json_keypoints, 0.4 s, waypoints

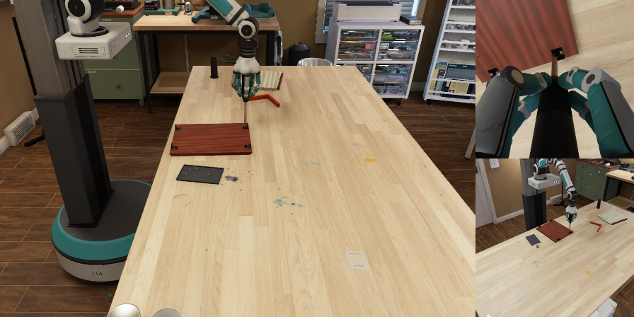R 682 -106 929, -4 1 -100, 93 37 -3, 26, tips 0 -19 147, 18 -5 147, 12 17 146, -13 18 147, -20 -6 146. Base. Camera 683 -1569 1505, -2 86 -52, 100 2 0
{"arm": {"points": [686.0, -106.3, 1049.2, 660.2, -114.1, 930.1, 702.9, -97.3, 928.6], "thumb": [0.0, -19.3, 146.7], "index": [18.2, -5.5, 146.5], "middle": [12.1, 17.1, 145.8], "ring": [-13.0, 18.4, 146.8], "little": [-20.4, -5.9, 146.2]}, "base": [0.0, 0.0, 0.000]}

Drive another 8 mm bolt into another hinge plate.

{"arm": {"points": [686.1, -106.5, 1045.0, 667.2, -111.6, 925.6, 696.1, -100.2, 924.5], "thumb": [-2.0, 4.7, 132.2], "index": [-13.7, 5.7, 122.6], "middle": [-14.0, -11.8, 114.8], "ring": [14.8, -12.7, 114.8], "little": [15.6, 7.4, 117.2]}, "base": [0.1, -0.1, 0.000]}
